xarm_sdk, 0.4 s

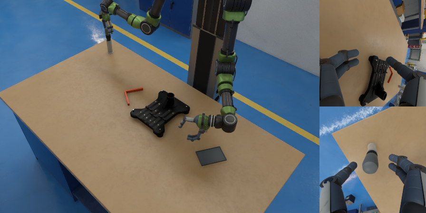R 166 -734 202, -2 3 -100, 25 97 3, 73, tips 0 -46 145, 12 44 146, -12 45 147. L 501 303 171, 53 -54 -66, 18 -69 70, 59, tips 0 39 138, 12 -38 139, -12 -38 139. Base. Camera 1298 857 1330, -52 -48 -71, -69 72 2
right.set_servo_cartesian([165.7, -733.7, 201.7, 178.3, -1.5, 165.6])
right.set_gripper_position(493)
right.move_thumb(0.0, -45.6, 145.0)
right.move_index(11.5, 44.5, 146.3)
right.move_middle(-11.5, 44.8, 147.0)
left.set_servo_cartesian([501.1, 302.8, 171.4, 133.1, -15.5, 30.5])
left.set_gripper_position(401)
left.move_thumb(0.0, 38.8, 137.5)
left.move_index(11.5, -37.7, 138.6)
left.move_middle(-11.5, -38.0, 138.6)
base.move(0.0, 0.0, 0.0)

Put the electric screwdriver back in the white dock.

right.set_servo_cartesian([165.0, -733.5, 245.3, 178.1, -1.6, 165.6])
right.set_gripper_position(488)
right.move_thumb(0.0, -45.2, 145.0)
right.move_index(11.5, 45.0, 146.1)
right.move_middle(-11.5, 44.7, 146.9)
left.set_servo_cartesian([501.1, 302.6, 171.6, 133.1, -15.4, 30.5])
left.set_gripper_position(404)
left.move_thumb(0.0, 39.0, 137.6)
left.move_index(11.5, -38.3, 138.1)
left.move_middle(-11.5, -38.3, 138.6)
base.move(0.0, 0.1, 0.0)
